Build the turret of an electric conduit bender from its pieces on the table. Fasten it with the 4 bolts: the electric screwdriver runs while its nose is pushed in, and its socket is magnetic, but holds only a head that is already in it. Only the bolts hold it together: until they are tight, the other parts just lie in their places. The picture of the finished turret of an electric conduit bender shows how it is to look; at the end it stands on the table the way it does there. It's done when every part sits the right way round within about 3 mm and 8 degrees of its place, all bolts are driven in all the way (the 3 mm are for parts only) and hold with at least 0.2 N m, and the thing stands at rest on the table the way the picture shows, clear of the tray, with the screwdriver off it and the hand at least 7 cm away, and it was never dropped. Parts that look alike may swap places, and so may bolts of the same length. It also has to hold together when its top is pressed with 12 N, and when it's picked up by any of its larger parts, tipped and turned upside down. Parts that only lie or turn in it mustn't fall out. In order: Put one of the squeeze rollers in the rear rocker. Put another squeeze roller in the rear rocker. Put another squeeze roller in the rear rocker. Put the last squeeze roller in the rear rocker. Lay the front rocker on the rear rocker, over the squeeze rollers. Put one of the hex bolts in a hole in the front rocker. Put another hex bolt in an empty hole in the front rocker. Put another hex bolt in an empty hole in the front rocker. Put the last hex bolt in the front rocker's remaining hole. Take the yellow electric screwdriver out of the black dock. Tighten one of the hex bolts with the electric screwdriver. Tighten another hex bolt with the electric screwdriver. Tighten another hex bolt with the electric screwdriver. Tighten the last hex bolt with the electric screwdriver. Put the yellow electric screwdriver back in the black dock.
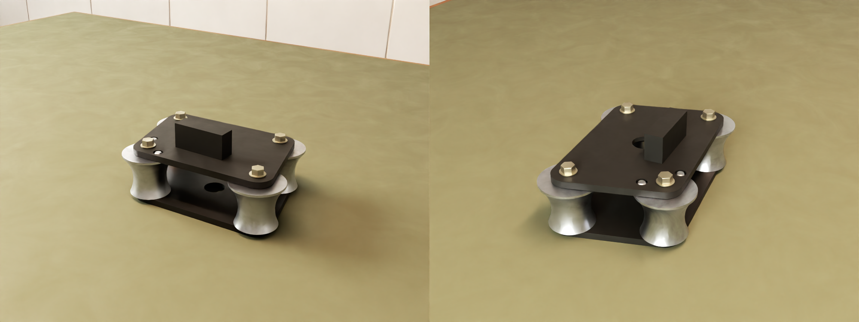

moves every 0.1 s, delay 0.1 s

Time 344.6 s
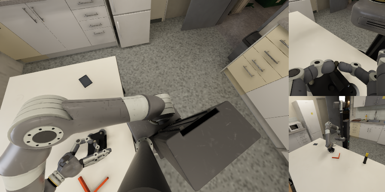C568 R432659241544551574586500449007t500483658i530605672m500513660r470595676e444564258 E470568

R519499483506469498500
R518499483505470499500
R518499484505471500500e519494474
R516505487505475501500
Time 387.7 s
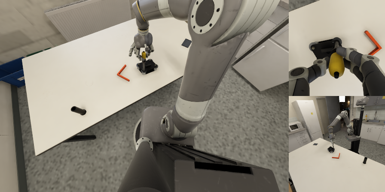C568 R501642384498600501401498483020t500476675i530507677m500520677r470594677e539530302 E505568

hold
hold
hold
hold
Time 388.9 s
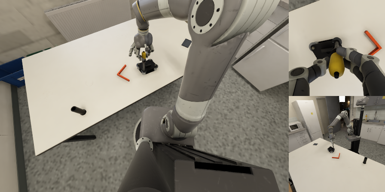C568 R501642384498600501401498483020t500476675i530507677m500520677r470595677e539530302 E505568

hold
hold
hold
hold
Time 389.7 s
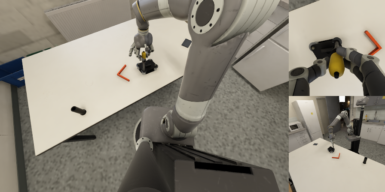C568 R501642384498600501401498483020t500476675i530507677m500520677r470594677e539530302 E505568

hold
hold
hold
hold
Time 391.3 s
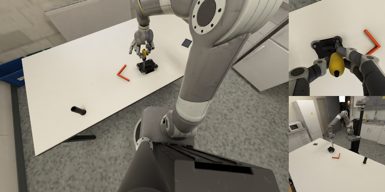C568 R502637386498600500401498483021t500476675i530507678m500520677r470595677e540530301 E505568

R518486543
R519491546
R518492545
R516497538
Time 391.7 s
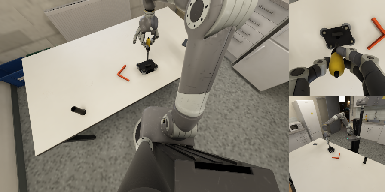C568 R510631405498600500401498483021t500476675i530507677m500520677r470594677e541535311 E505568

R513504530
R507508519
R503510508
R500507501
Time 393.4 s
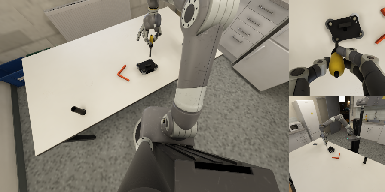C568 R515635414498600500401498483021t500476675i530507677m500520677r470594677e542542321 E505568

R500506494499500499500
R500505499
R499505500
R500504500
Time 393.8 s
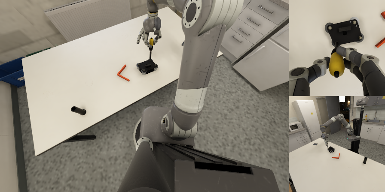C568 R515638411499600499401498483021t500476675i530507677m500520677r470595677e542541320 E505568

R501501500
R502501501
R503501501
R503501500
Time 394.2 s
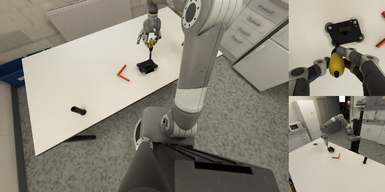C568 R515639411499600498401498483021t500476675i530507677m500520677r470595677e542541320 E505568

R501499500
R499498500
hold
hold
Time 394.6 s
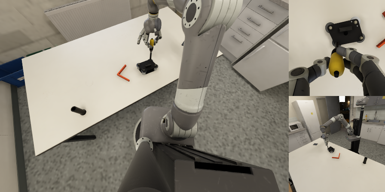C568 R516639411499600498401498483021t500476675i530507677m500520677r470595677e543541320 E505568

hold
hold
hold
R500501500
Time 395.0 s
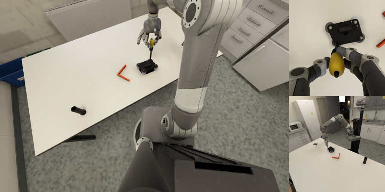C568 R516639411499600498401498483021t500476675i530507677m500520677r470595677e543541320 E505568

R500504500
R500506500
R500507499i500491496
R500507499
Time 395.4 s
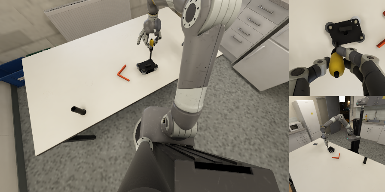C568 R516640411499600499401498483021t500476675i530507677m500520677r470595677e543542321 E505568

hold
R501506500
R501507500
hold
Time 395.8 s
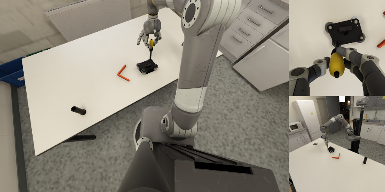C568 R516641412499600499401498483021t500476675i530507677m500520677r470594677e543542321 E505568

R500507499
hold
R500507499
hold
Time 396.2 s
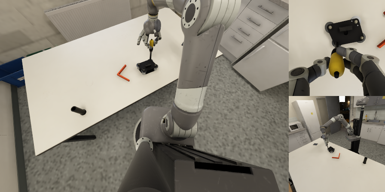C568 R516641412499600499401499483020t500476675i530507677m500520677r470594677e543542321 E505568

R500508499
hold
hold
R501507500
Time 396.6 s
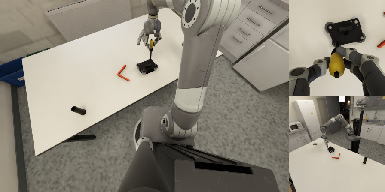C568 R516641412499600499401499483020t500476675i530507677m500520677r470594677e543542321 E505568

hold
hold
R500507499
hold
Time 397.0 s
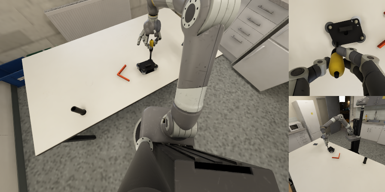C568 R516641412499600499401499483020t500476675i530507677m500520677r470595677e543542322 E505568

hold
R500507500
hold
R501507499
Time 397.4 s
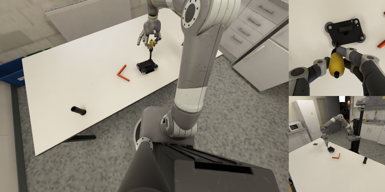C568 R516642412499600499401498483020t500476675i530507677m500520677r470595677e543542322 E505568

hold
R500507500
R500507500
hold
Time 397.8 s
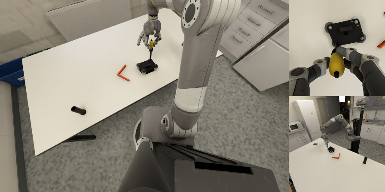C568 R516642412499600499401498483020t500476675i530507677m500520677r470595677e543542322 E505568

hold
R500508500
hold
hold
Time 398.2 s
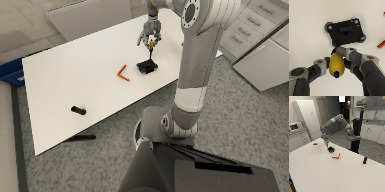C568 R516642412499600499401498483020t500476675i530507677m500520677r470595677e543542322 E505568

hold
hold
R501508500
hold
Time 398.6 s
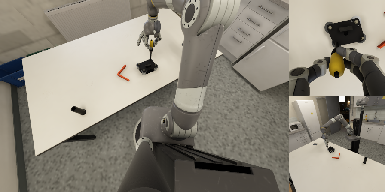C568 R516642412499600499401499483020t500476675i530507677m500520677r470595677e543542322 E505568

Rt500517493i500489494m500485495
Ri500488494
hold
hold
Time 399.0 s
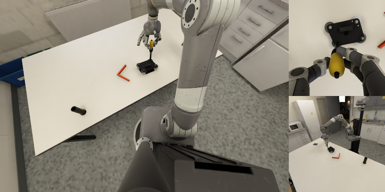C568 R516642412499600499401498483021t500476674i530507676m500520677r470595677e543542322 E505568

hold
hold
hold
Ri500488495
hold
hold
hold
hold
hold
hold
hold
hold
hold
hold
Rt500517494
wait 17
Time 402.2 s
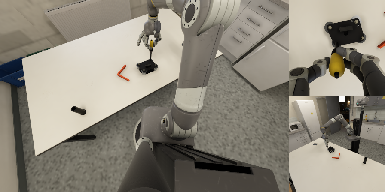C568 R516642412499600499401498483021t500476674i530507676m500520677r470595677e543542322 E505568

hold
hold
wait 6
R500502499
R501493499
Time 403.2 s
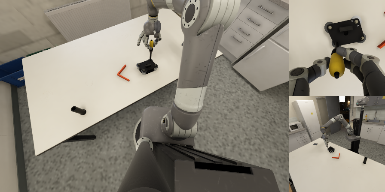C568 R516642412499600499401498483021t500476674i530507676m500520677r470595677e543542322 E505568

R507484494
R516478485
R522477480
R522484480
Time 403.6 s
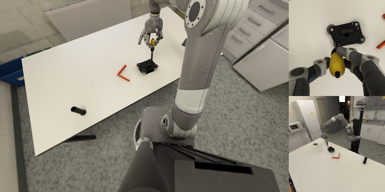C568 R519636408499600498401498483021t500476675i530507677m500521677r470595677e544538316 E505568

R515495486
R508503492i500487494
R504506497
hold
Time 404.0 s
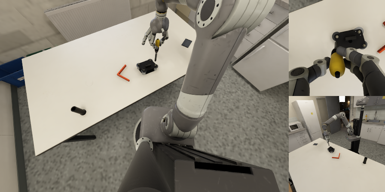C568 R526633402498600499401498483021t500476675i530507677m500521677r470595677e546534310 E505568

hold
hold
hold
hold
hold
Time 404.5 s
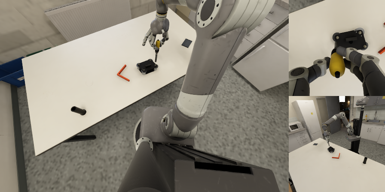C568 R526634402499600498401498483021t500476675i530507677m500521677r470595677e546534310 E505568

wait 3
R500500496500500501500
R500501489
R501502485500500501500
R501504485500500502500
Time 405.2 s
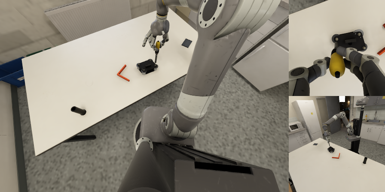C568 R526635398498600498401497483021t500476675i530507677m500521677r470595677e547533308 E505568

R502506490
R501507496
R500506499500500500500
R500505500
